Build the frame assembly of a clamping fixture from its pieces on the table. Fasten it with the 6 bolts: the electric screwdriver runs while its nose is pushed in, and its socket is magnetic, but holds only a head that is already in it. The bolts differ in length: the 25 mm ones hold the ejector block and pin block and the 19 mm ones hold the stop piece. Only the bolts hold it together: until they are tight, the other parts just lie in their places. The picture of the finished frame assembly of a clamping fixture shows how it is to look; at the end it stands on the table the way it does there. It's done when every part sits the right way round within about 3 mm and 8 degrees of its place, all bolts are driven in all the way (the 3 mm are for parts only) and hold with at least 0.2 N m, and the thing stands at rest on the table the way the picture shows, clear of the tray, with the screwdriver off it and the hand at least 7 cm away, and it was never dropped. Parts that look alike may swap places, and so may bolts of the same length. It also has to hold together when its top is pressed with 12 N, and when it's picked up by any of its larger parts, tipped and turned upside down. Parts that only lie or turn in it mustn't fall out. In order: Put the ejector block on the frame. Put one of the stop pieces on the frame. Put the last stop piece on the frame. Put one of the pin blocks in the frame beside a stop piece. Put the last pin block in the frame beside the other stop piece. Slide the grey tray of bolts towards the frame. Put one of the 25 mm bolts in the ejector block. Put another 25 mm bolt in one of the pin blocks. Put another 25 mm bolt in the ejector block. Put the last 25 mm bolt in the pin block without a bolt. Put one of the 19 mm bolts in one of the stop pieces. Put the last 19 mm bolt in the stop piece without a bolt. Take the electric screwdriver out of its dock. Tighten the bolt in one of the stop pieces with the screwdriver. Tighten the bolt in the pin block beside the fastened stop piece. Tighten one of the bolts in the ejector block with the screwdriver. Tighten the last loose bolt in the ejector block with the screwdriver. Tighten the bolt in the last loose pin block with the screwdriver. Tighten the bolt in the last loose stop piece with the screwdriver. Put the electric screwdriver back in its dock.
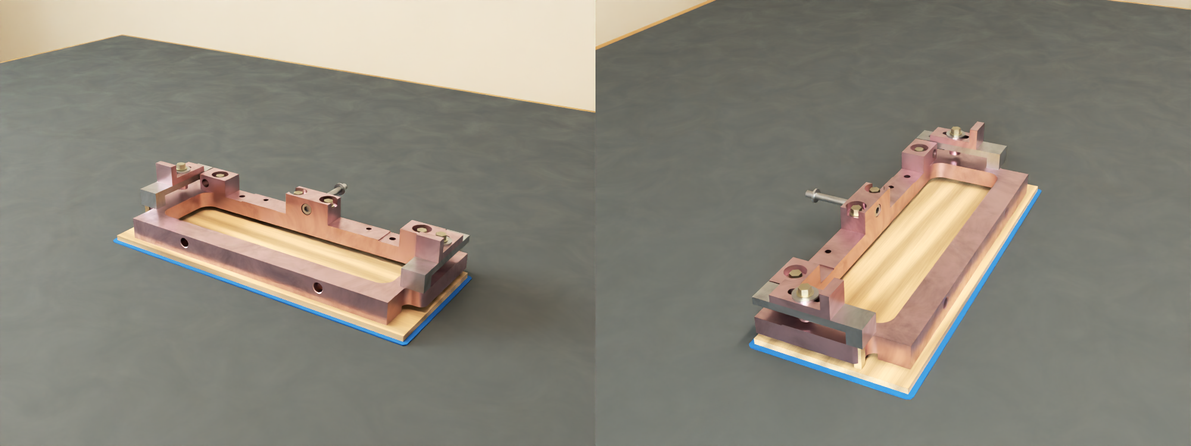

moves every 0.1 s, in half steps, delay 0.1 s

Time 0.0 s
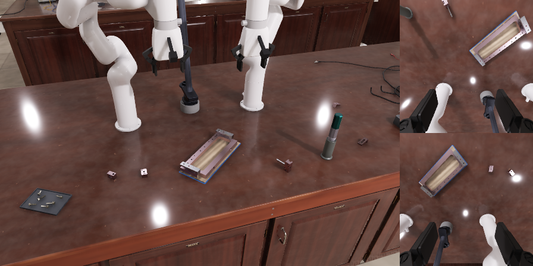C535 R472612505500600500404500472089e386570563 L549618527500600500404500472089e591571623

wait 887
R496502499 L502504498498500500460
R487504494500504500500 L507514491496498499460
R469508487500508500500 L517528481491494497460
R447514476500514500500 L527548465485490494460
R430520469500518500500 L535564454481486493460
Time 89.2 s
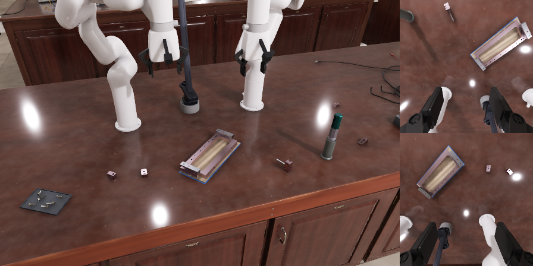C535 R467614503500600500403500476089e384571564 L551622524502600496405500469070e591571624

R415526464500522500500 L541578444476484492500
R408524461500522500500 L545578442474484490500
R403526456500524500500 L549584441474484488500
R403526456500524500500 L547584441472484489500
R406526459500522502500 L549582441472484489500
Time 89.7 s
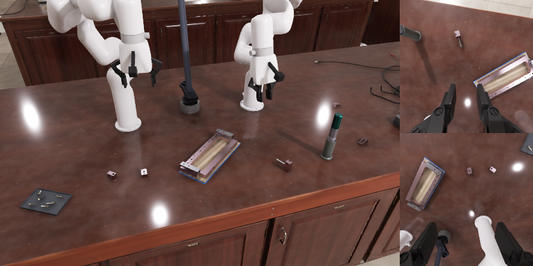C535 R444620492500600500400500496089e375575570 L563643509513596476410501456034e589570625

R408524461500522500500 L549580441473484486500
R406526459498524500500 L551586443475484484500
R408528461498524500500e488510514 L549586445473484484500
R415540466500520502500 L549584445475484484500
R430552471500516502500 L546584446477484486500
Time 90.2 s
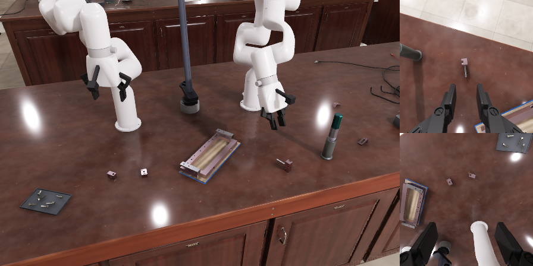C535 R420628482500600500401500517089e371578575 L576664494529586459418501443034e577567612

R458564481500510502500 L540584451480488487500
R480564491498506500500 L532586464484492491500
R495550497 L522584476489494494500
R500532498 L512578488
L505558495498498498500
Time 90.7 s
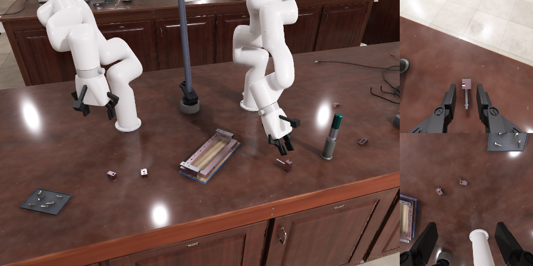C535 R411642478500600500403500524089e370579577 L584686484541577451424500435034e566570587

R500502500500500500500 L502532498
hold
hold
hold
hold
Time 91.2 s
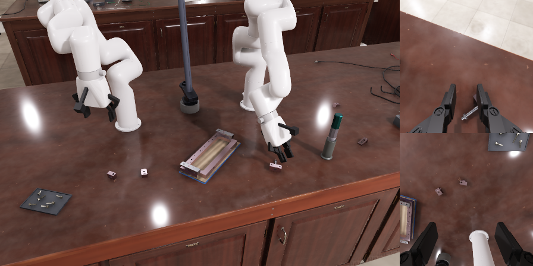C535 R411643478500600500403500524089e370579577 L584693484541577451424500435034e563573579

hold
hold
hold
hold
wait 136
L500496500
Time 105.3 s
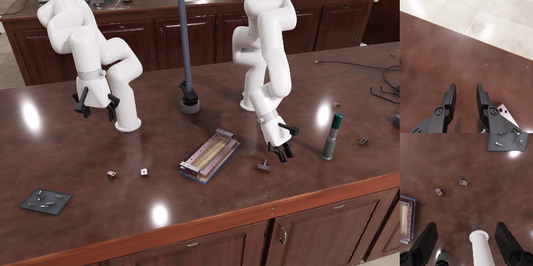C535 R411643478500600500403500524089e370579577 L584693484541577451424500435034e563573579

L500484500
L500462498500502500500
L498436498500504500500
L492418499500512500500
L478416500500530500500
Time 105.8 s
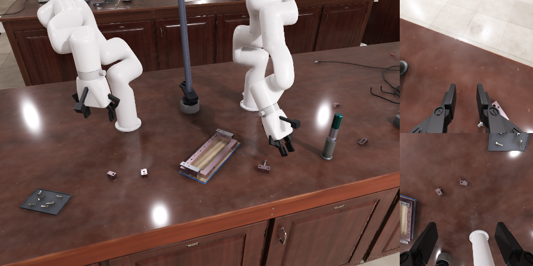C535 R411643478500600500403500524089e370579577 L584682483540577450422500437034e565571585

L467426497500548500500
L461454497500556500500
L465476498500552500500
L479494497500528500500
hold
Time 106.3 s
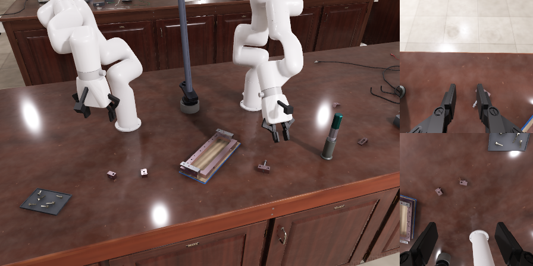C535 R411643478500600500403500524089e370579577 L576669483518577438404500473034e571567598

L498502498500502502500
L500500500
L502500502500500500500
hold
L494500499500508500526
